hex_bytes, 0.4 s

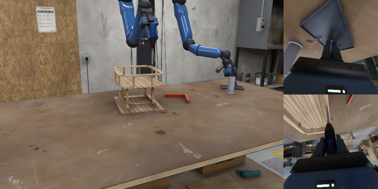R 61 47 1386, 20 79 -59, 95 0 32, 36. L 646 383 1644, 26 91 -33, 79 0 62, 9. Base. Camera 406, 0 26 96, 100 0 0

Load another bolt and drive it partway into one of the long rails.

8107FB826800800800FF2818806827800800800E5B800800800
